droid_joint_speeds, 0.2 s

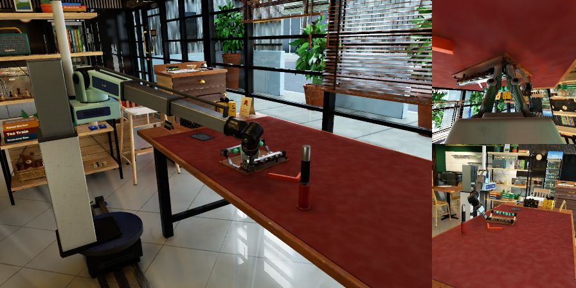R joints 67 80 282 281 29 -103 -128, 512 -805 51, 28 52 -81, -89 46 -1, 8. Torso joints 685. Base. Camera -262 -1909 593, 46 83 -31, 87 -50 -4

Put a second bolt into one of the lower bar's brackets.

[-0.01, -0.03, 0.000, 0.000, 0.00, 0.03, -0.01, 1.00, 0.000, 0.000, 0.000, 0.00]
